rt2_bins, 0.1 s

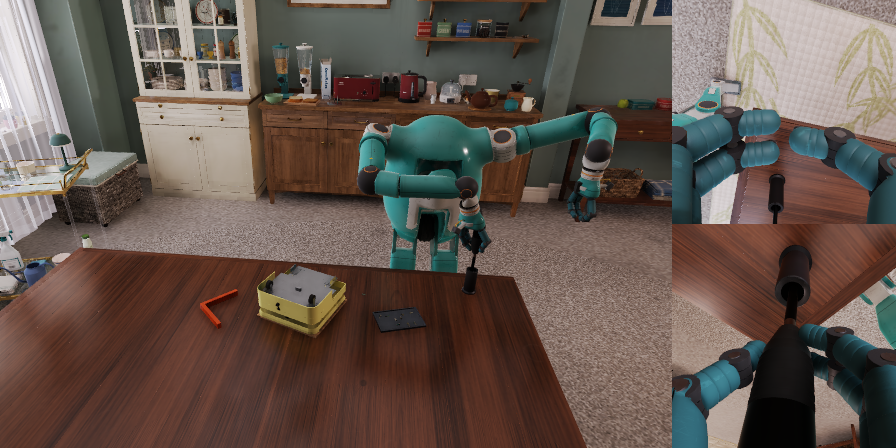R 386 112 181, -13 30 -95, -75 -65 -10, 22, tips 0 -20 145, 12 18 146, -12 20 146. L 331 440 274, 0 0 -100, 99 17 0, 5, tips 0 12 129, 12 -11 131, -12 -10 130. Base. Camera 1707 -243 922, -89 -8 -46, -9 100 1

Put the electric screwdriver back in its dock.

0 128 128 126 128 128 128 240 128 128 128 128 128 128 128 128 128 128 128 128 128 128 128 244 128 128 128 128 128 128 128 128 128 128 128 128
